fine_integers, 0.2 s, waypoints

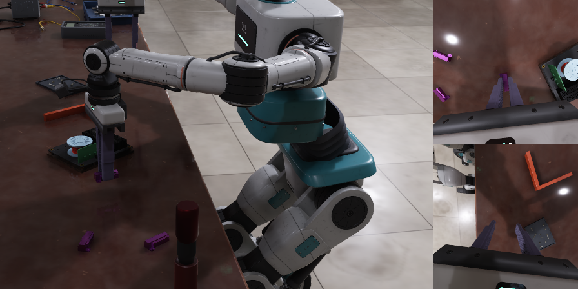R 427 -312 128, 0 0 -100, 100 -6 0, 58. L 516 291 51, 0 0 -100, 23 -97 0, 15. Base. Camera 589 1675 758, -20 -88 -42, -98 21 4
42666,-31227,12812,22811,21542,25,5782,51570,29068,5117,31168,3653,37,1525,0,0,0

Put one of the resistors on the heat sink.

42668,-31238,12803,22810,21544,29,5782,51038,26069,8317,31127,4616,13,724,0,-1,0
